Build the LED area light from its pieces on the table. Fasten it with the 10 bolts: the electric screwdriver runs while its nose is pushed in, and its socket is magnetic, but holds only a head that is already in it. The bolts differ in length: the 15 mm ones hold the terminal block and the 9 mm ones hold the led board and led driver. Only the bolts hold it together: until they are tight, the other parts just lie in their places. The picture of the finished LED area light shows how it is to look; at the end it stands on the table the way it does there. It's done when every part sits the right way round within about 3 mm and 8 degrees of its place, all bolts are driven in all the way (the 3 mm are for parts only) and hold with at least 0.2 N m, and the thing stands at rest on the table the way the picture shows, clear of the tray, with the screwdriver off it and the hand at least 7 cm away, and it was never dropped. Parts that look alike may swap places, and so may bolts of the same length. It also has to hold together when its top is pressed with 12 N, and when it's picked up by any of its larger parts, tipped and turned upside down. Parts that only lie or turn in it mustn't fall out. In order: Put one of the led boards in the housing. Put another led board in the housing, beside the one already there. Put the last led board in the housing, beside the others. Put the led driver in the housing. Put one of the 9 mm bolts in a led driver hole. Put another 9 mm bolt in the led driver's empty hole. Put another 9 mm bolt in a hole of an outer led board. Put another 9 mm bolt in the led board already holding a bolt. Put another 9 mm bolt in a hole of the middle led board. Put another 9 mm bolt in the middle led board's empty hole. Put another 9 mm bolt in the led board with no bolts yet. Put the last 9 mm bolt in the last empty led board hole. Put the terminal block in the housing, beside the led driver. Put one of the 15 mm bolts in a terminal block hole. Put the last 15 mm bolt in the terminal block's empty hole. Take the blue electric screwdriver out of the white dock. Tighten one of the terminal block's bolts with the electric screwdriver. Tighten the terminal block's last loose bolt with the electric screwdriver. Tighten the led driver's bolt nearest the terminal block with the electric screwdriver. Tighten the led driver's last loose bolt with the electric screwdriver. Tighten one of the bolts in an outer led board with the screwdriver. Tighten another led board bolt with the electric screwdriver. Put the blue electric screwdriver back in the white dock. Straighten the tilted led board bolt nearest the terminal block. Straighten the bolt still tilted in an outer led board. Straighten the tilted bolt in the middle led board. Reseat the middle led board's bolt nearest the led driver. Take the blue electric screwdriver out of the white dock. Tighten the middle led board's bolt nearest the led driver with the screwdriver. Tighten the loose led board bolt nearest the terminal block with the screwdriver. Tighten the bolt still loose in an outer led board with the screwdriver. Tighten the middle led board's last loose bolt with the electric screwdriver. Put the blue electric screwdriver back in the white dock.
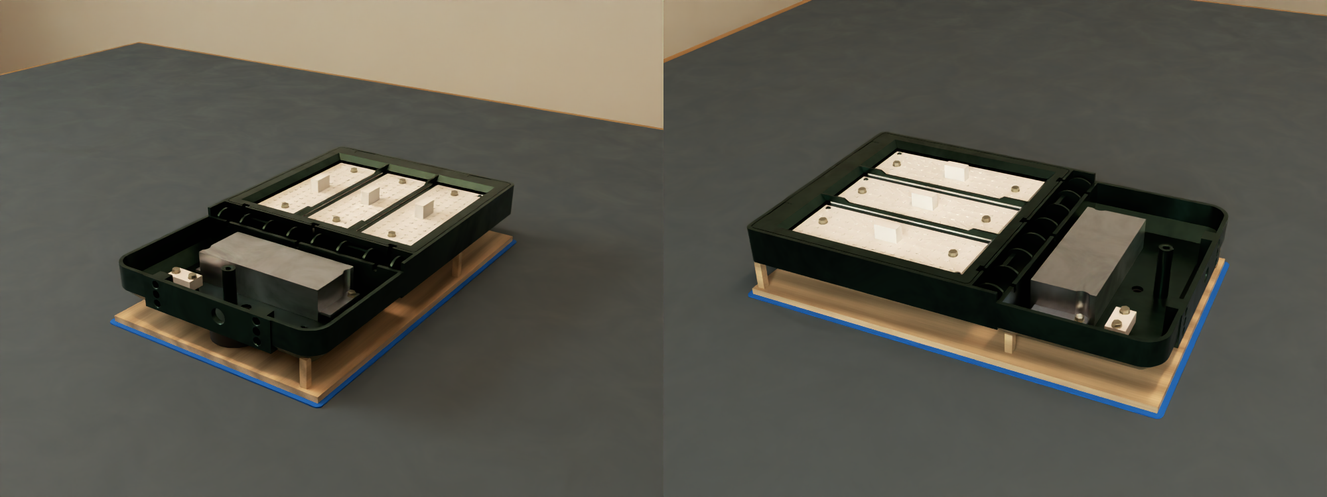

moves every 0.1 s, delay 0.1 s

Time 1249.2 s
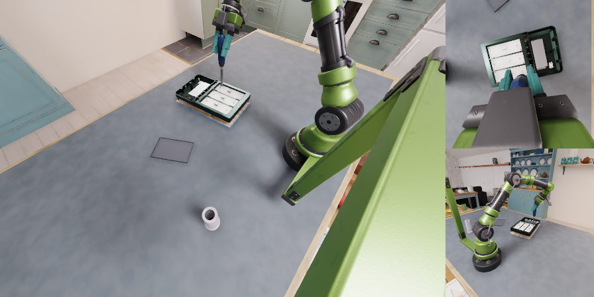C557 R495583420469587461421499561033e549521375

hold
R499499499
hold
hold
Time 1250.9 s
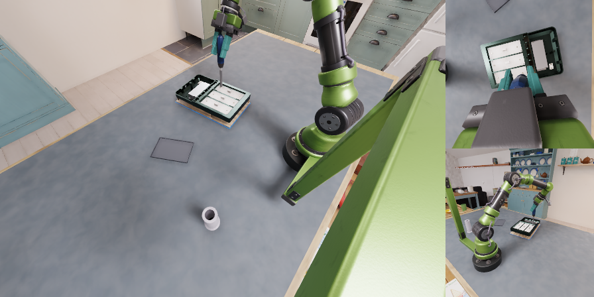C557 R494583419470587462421499561033e549520374

hold
hold
hold
hold
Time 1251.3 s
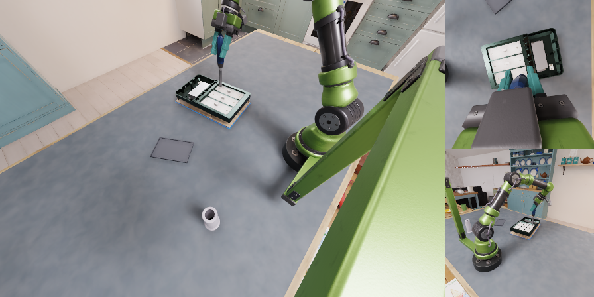C557 R494583419469587461421499561033e549520374

hold
hold
hold
hold
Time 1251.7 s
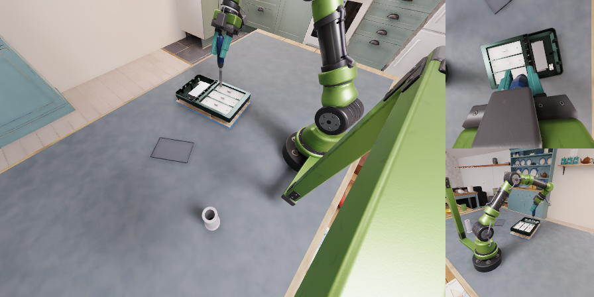C557 R494583419469587461421499561033e549520374

hold
hold
hold
hold
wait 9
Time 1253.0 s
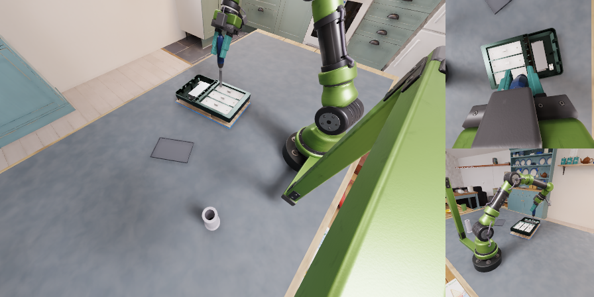C557 R494583419469587461421499561033e549520374

hold
hold
hold
hold
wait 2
